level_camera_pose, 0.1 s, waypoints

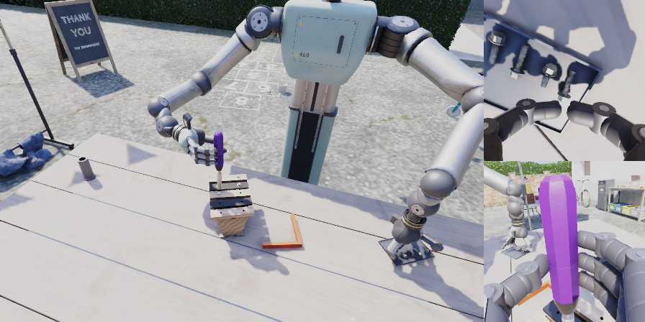R -61 514 703, 78 0 -63, -63 -1 -78, 21, tips 0 -21 145, 23 18 146, 0 17 146, -23 17 146. L 526 782 554, 7 100 5, -82 9 -57, 4, tips 0 12 129, 23 -103 129, 0 -10 130, -23 -103 129. Base. Camera 807, 2 61 79, 100 -3 0
R485629426578500437437499422021t500500500i500500500m500500500r500500500 L632695388507600505418509443004t500500500i500500500m500500500r500500500 B500500500

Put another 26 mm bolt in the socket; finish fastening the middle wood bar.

R485628426578500437437499422006t500531485i500482493m500482493r500482493 L632696388507600505418509443004r500501500
